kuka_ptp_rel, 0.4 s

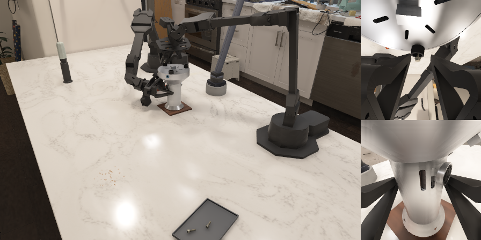R joints 46 44 86 89 80 -129, 264 34 84, -63 77 -13, 78 63 -1, 61. L joints 61 10 90 17 44 145, 276 -14 206, 10 -62 -77, 99 7 8, 29. Camera 831 974 565, -47 -73 -49, -84 54 0

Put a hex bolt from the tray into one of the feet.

R: GRIP(56.3)
L: PTP_REL {A1 -1.34, A2 1.37, A3 -1.19, A4 4.92, A5 2.06, A6 -1.98}
L: GRIP(28.4)
